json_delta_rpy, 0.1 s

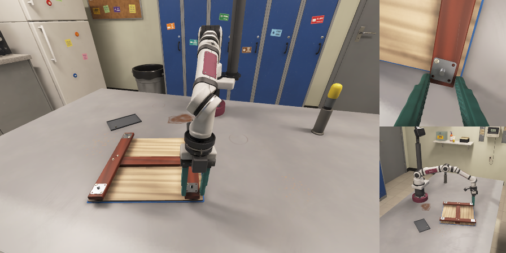R 568 70 42, 9 -8 -99, -38 92 -11, 38. Camera 867 158 434, -81 -26 -52, -29 96 -2

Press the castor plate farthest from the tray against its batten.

{"arm": {"grip": 0.30}}
